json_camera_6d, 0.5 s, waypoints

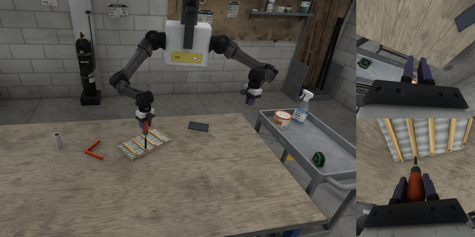R -190 38 1328, -6 84 53, 73 -33 61, 35. L 427 -96 1378, -7 84 54, -49 -50 72, 14. Base. Camera 969, 6 -84 -54
{"right": {"position": [-0.190, 0.038, 1.328], "rotation": [-0.685, -0.425, 0.592, 0.726, -0.326, 0.606], "gripper": 0.035}, "left": {"position": [0.427, -0.096, 1.378], "rotation": [-0.872, 0.215, -0.440, -0.485, -0.502, 0.716], "gripper": 0.014}, "base": [0.000, 0.000, 0.000]}

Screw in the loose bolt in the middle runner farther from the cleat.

{"right": {"position": [-0.191, 0.042, 1.331], "rotation": [-0.685, -0.425, 0.592, 0.726, -0.326, 0.605], "gripper": 0.000}, "left": {"position": [0.428, -0.096, 1.378], "rotation": [-0.872, 0.215, -0.440, -0.485, -0.502, 0.716], "gripper": 0.014}, "base": [0.000, 0.000, 0.000]}
